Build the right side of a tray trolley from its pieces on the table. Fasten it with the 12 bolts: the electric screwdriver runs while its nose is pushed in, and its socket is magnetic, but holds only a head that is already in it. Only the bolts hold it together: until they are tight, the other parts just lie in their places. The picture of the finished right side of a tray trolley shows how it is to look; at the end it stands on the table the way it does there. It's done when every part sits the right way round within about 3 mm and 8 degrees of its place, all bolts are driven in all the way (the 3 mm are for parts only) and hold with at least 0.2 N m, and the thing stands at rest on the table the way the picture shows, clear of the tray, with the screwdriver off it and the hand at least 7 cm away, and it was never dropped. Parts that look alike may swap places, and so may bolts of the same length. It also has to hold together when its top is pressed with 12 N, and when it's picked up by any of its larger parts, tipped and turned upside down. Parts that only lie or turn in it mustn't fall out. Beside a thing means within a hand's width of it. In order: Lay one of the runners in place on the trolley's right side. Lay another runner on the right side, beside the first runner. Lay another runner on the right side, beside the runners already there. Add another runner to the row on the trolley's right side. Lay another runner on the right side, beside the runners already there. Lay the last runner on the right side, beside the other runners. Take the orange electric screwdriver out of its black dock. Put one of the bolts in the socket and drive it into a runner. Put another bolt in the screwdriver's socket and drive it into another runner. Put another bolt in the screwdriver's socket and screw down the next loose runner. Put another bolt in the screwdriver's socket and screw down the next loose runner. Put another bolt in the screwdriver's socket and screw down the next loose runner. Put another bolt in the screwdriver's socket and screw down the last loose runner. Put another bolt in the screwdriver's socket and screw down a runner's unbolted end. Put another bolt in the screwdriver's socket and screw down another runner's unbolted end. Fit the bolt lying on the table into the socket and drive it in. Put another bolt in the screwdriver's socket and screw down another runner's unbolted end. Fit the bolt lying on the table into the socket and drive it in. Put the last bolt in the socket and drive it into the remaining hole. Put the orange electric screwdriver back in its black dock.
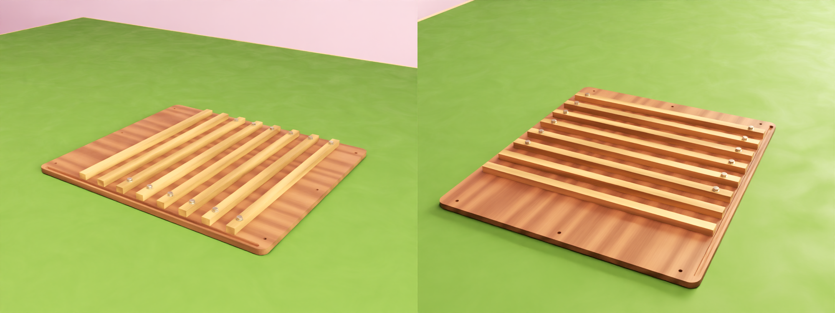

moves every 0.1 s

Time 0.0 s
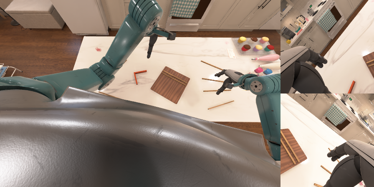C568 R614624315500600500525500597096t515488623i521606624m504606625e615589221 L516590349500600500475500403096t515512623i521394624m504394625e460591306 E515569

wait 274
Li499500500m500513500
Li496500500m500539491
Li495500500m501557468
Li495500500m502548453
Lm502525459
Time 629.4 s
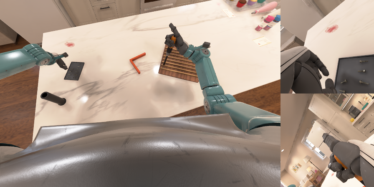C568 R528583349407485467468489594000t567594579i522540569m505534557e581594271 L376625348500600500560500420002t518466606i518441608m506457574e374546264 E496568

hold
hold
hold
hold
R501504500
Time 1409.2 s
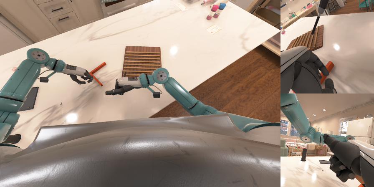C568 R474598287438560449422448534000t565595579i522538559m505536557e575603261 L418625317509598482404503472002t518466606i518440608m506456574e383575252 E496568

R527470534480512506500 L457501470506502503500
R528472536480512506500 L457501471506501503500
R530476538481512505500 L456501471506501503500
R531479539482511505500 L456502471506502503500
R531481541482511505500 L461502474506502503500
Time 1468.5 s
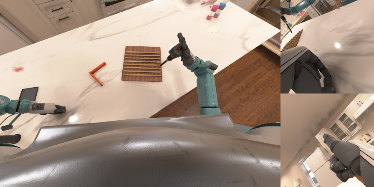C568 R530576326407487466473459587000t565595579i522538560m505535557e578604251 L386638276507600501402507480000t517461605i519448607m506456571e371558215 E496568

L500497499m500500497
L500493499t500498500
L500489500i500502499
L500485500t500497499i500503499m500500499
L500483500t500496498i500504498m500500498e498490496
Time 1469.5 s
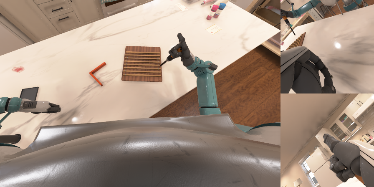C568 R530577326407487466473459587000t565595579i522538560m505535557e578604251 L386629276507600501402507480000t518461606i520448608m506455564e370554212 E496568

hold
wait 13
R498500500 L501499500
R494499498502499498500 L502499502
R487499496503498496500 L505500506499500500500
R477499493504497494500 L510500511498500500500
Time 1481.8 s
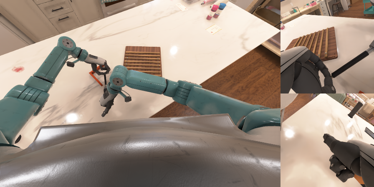C568 R463629283512599489406508468000t565595579i522538559m505536558e548589286 L446625334512594467405501468000t518461606i520448608m506455563e401579275 E496568

L502502500498501505500
L501500500498500504500
R500499500500500500500 L499498500
L498498499502499496500
L497498499504498490500
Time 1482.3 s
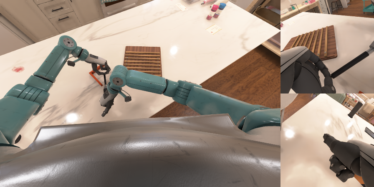C568 R463629283512599488406508468000t565595579i522538559m505536558e548588286 L445625333512594467406501467000t518461606i520448608m506455563e402578276 E496568

L498499500503499492500
L500501500
Lt500495497
L500500500
hold
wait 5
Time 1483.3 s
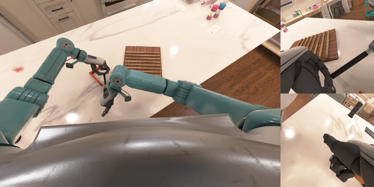C568 R463629283512599488406508468000t565595579i522538559m505536558e548588286 L445625333517594469406506467000t518461606i520448608m506455563e401579274 E496568

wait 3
Lt500497498i500503498
Lt500499500i500501500
Lt500501500i500499500
Lt500502500i500498500
Lt500503500i500497500
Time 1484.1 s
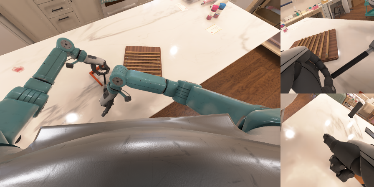C568 R463629283512599488406508468000t565595579i522538559m505536558e548588286 L445625333517594469406506467000t518462606i520447608m506455563e401579274 E496568

Lt500503500i500497500
Lt500504500i499494500m500501504
Lt500502500m500502507
Lm500502508
Lm500500506
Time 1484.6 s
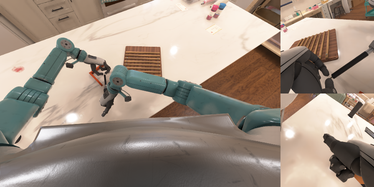C568 R463629283512599488406508468000t565595579i522538559m505536558e548588286 L445625333517594469406506467002t518465606i519441608m506457569e401579274 E496568

Lm500499504
Lm500500502
Lm500500502
hold
hold
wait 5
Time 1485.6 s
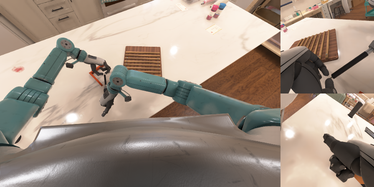C568 R463629283512599488406508468000t565595579i522538559m505536558e548588286 L445625333517594469406506467002t518466606i518440608m507457574e401579274 E496568

hold
hold
hold
hold
hold
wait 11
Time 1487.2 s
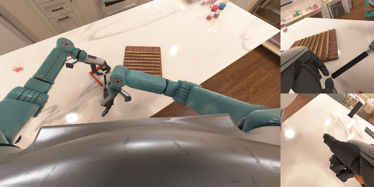C568 R463629283512599488406508468000t565595579i522538559m505536558e548588286 L445625333517594469406506467002t518466606i518440608m507457574e401579274 E496568

hold
hold
hold
hold
hold
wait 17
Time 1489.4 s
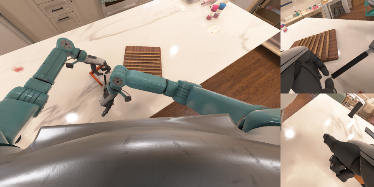C568 R463629283512599488406508468000t565595579i522538559m505536558e548588286 L445625333517594469406506467002t518466606i518440608m507457574e401579274 E496568

R500499498
R501499495
R502498491
R503497488
R505495486499502501500 L498500499500499500500
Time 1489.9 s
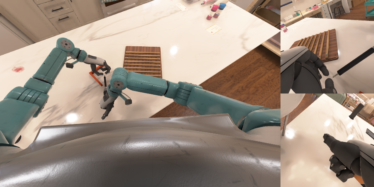C568 R464628279512599488406507468000t565595579i522538559m505536558e549589285 L445625333517594469406506467002t518466606i518440608m507457574e401579274 E496568

R507491486496504503500 L494500497500498500500
R508485490492508505500 L485500493501496501500
R508479495488511507500 L475500488502493501500
R509474501485514509500 L464500483503489501500
R511470506483517510500i500502499 L457500480503486502500
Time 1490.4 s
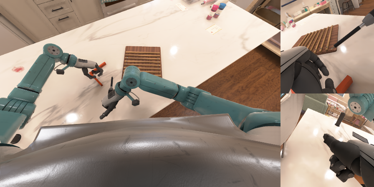C568 R468617275495594467401491488000t565595579i522538559m505536558e559594281 L432625328519595475411506454002t518466606i518440608m507457574e392579264 E496568

R513467511481518511500 L453500479503485503500e467488457
R514466516481518512500 L451500479503485503500
R516466521481518511500 L450501479503485503500
R518467525481518511500 L450501478503485503500
R521469528481518511500 L450501478503485504500
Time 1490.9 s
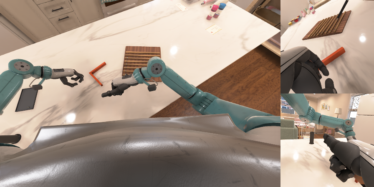C568 R474600283465576445407474524000t565595579i522538559m505536558e573597274 L408626318519597485426504433002t518466606i518440608m507457574e377571241 E496568

R522470530481518511500 L451501477502485504500
R524472533482517511500 L451500477502485504500
R526475535482516510500 L450500478502485504500
R528478536483516510500 L451501477502485504500
R529480536484516509500 L451501477501485505500
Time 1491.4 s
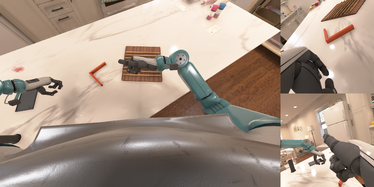C568 R487585301433545440426471561000t565595579i522538559m505536557e583598267 L381626306515599495447503415002t518466606i518440608m507457574e370557223 E496568

R531482537484516509500 L451500477500485505500
R533485537484515509500 L451500478500485505500e503498478
R534488537485514509500 L451502478501485505500
R534490537486514508500 L451502478500485505500e504502484
R534493535486513508500 L451501478500485505500
